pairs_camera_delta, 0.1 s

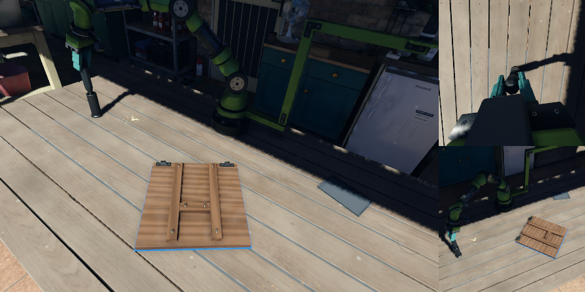R -521 -308 914, -40 63 67, 37 -56 74, 29. Camera 593, 8 -78 -62

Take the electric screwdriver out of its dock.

position x=+2 y=-23 z=-17 rotation rx=+0.1 ry=-0.1 rz=+0.1 grip=-29
